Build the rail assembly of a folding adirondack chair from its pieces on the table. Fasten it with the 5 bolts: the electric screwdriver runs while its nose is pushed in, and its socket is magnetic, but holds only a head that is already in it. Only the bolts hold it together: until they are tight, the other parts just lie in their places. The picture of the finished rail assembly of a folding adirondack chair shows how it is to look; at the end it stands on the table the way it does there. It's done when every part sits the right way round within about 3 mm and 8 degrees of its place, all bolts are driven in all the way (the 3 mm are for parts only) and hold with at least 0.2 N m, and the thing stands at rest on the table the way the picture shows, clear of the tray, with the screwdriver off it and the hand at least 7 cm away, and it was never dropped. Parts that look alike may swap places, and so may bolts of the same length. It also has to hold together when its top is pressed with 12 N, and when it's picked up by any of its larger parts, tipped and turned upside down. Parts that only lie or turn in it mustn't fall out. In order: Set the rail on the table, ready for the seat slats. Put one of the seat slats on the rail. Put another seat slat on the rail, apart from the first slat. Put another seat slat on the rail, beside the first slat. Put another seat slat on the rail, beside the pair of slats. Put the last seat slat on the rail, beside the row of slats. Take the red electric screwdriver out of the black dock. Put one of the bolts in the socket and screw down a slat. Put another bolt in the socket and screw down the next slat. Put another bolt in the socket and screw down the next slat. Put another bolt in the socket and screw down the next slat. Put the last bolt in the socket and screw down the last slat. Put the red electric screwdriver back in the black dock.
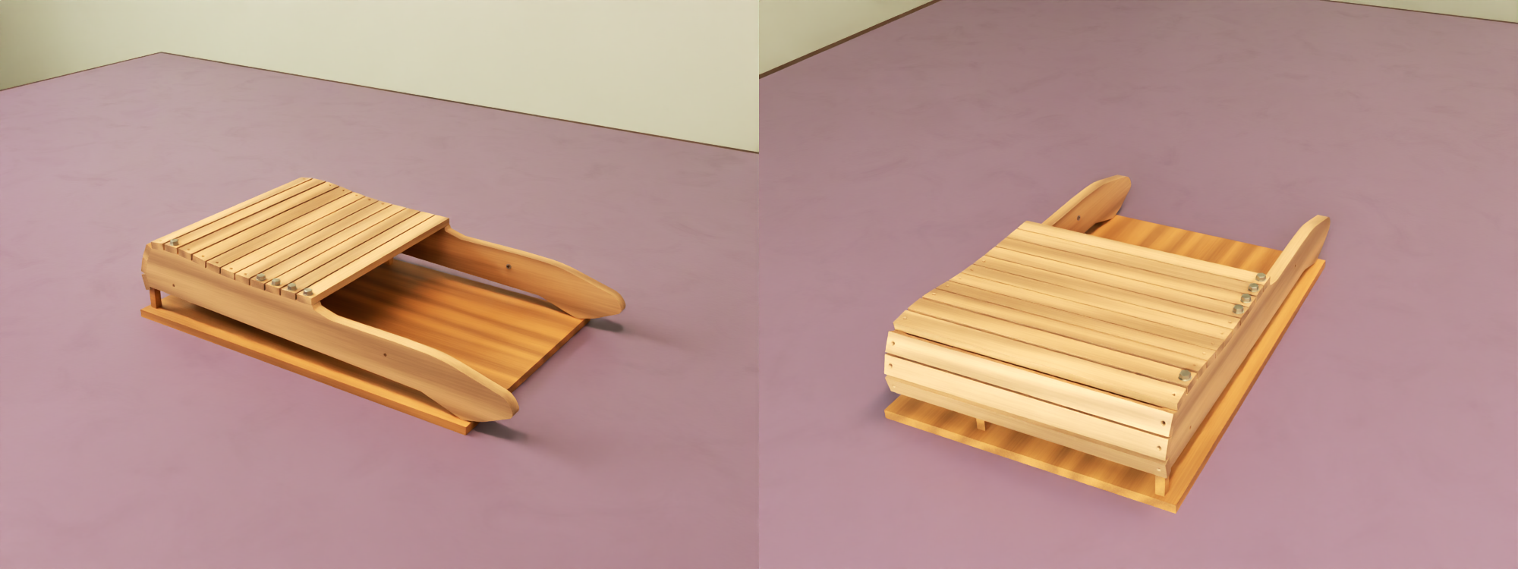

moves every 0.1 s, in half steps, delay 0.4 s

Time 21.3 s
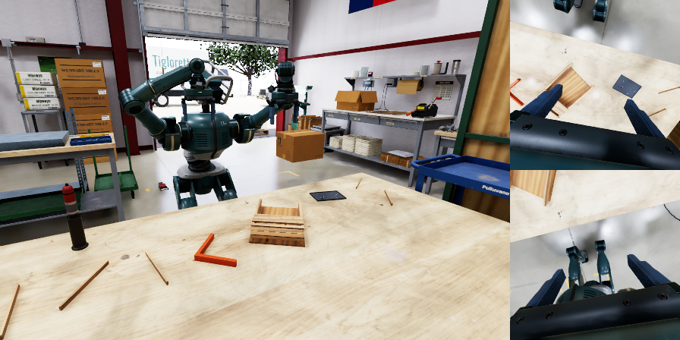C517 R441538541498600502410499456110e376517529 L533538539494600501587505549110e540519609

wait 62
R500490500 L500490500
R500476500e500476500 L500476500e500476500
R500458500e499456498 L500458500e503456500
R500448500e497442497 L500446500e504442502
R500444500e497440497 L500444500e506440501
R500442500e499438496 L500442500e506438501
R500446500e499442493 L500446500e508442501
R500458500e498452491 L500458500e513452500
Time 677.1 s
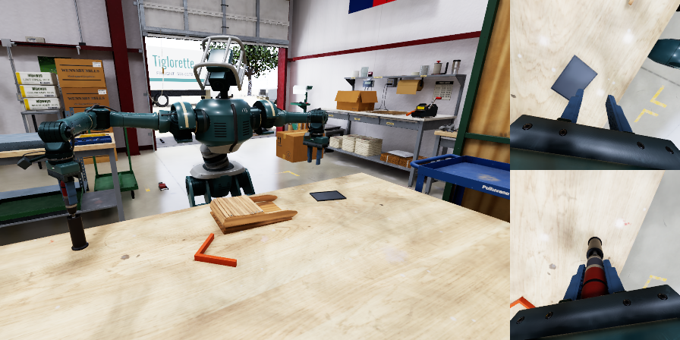C517 R355590440501600504419499558030e346533515 L573587556500600494436504577040e590544628

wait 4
R502502502
R502504502
R500508500
R498508500
R500510500
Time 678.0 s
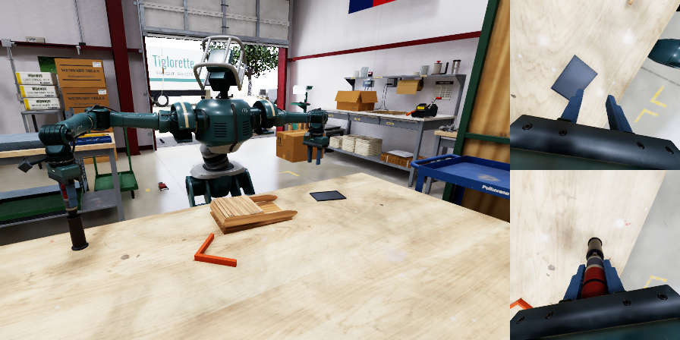C517 R355592440501600504419499558030e346533515 L573587556500600494436504577040e590544628

R500508500
R502510500
R500508500
R500506500
R500508500
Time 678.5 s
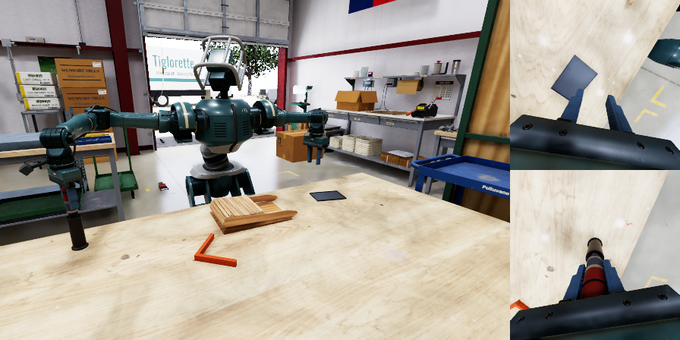C517 R355594440501600504419499558030e346533515 L573587556500600494436504577040e590544628

R500500500
hold
hold
hold
hold
hold
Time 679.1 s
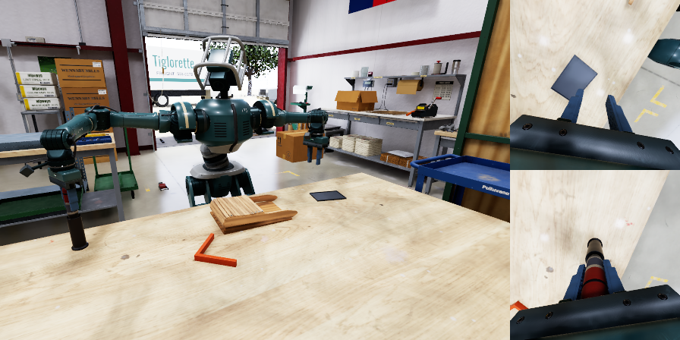C517 R355595440501600504419499558030e346533515 L573587556500600494436504577040e590544628

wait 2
R502500500500500500522
R502500500500502500500
R500498500
R498490500
R498476500
R500460500
R500444500
R500428500
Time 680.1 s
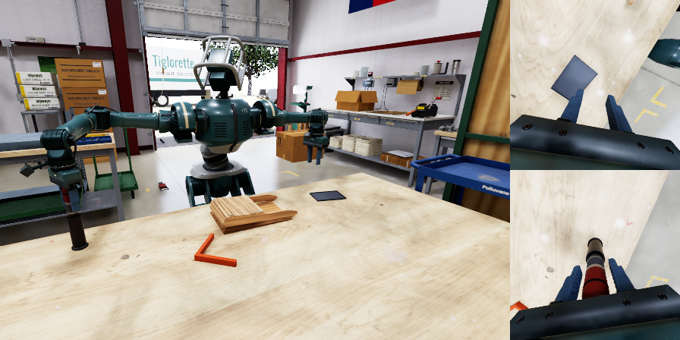C517 R355595440501600504419499559048e346533515 L573587556500600494436504577040e590544628

R505422503
R514424507
R527432513
R539446519
R548460523
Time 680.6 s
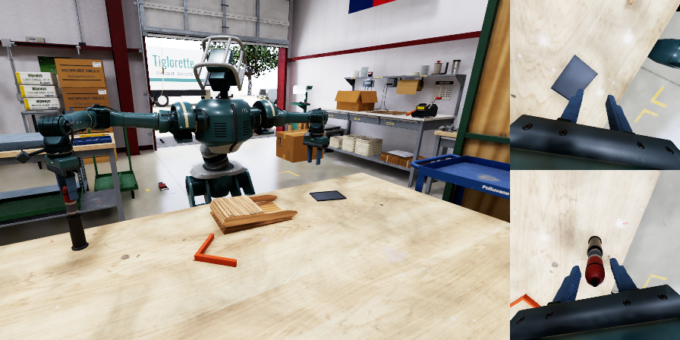C517 R355583440501600503419499559052e346532515 L573587556500600494436504577040e590544628

R550476524
R546488523
R534496517
R523498512
R511498506
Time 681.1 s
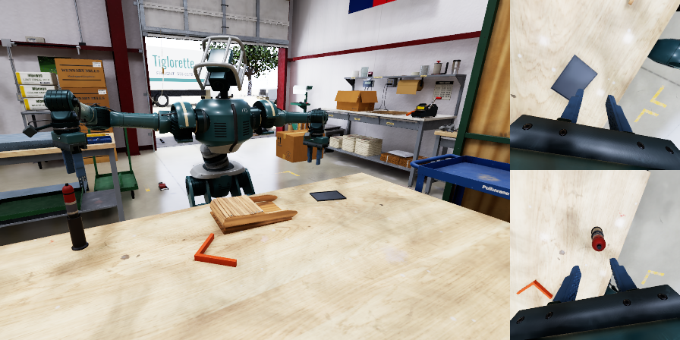C517 R363567444501600503419499559052e346533514 L573587556500600494436504577040e590544628

hold
hold
hold
hold
hold
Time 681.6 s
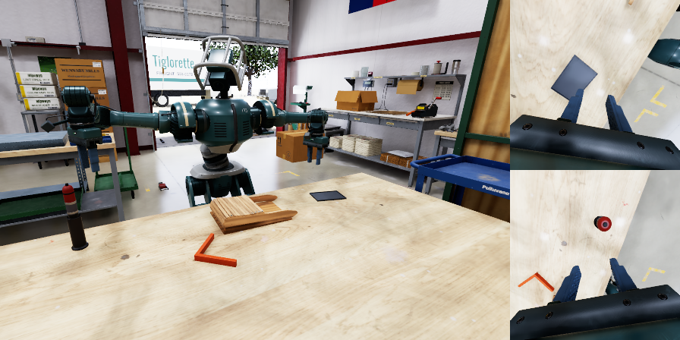C517 R371565448501600503419499559052e346532515 L573587556500600494436504577040e590544628

hold
hold
hold
hold
hold
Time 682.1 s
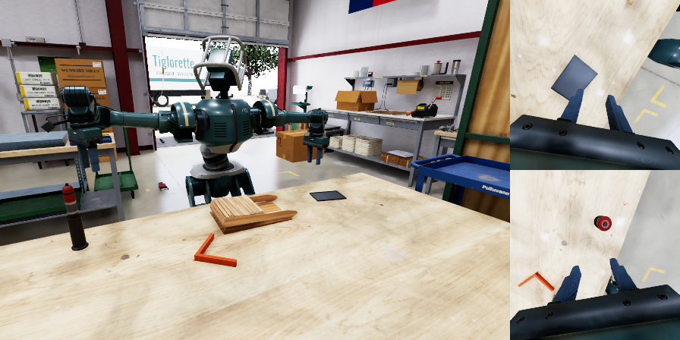C517 R371565448501600504419499559052e346532515 L573587556500600494436504577040e590544628

hold
hold
hold
hold
hold
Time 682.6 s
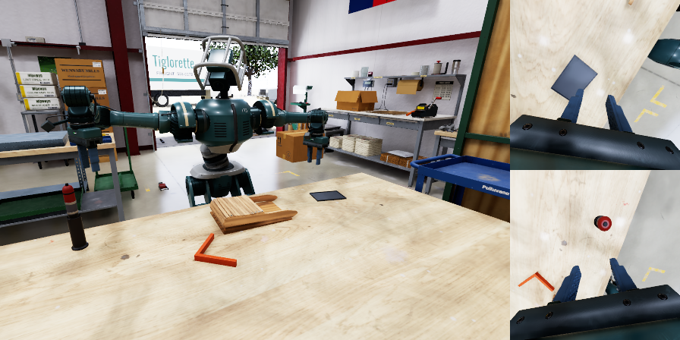C517 R371565448501600504419499559052e346532515 L573587556500600494436504577040e590544628

done
